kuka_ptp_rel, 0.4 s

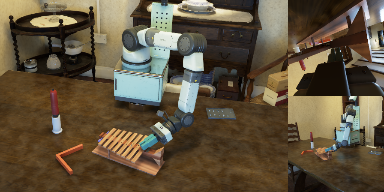R joints -56 71 -16 102 -77 55 -6, 466 115 80, 64 -68 -36, 75 66 8, 6. Camera 1684 339 1072, -84 -16 -51, -21 98 4

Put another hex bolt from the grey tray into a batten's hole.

PTP_REL {A1 -2.47, A2 4.18, A3 -1.25, A4 -2.40, A5 0.92, A6 5.07, A7 1.73}
GRIP(0.1)
